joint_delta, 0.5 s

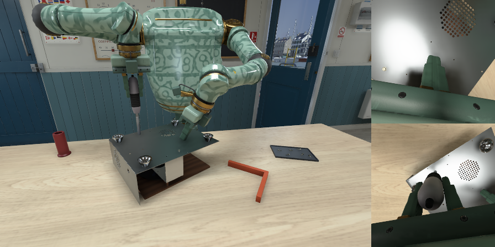R joints 98 50 -96 118 -118 111 23, 375 -211 257, -18 -3 -98, -17 99 0, 31. L joints 66 7 -75 67 113 -94 136, 454 -54 121, -27 -37 -89, -81 59 0, 0. Torso joints 362. Base. Camera 980 -120 364, -93 13 -35, 14 99 -1

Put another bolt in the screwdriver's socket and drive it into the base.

R501499499500497500501490 L499499500497499501498500
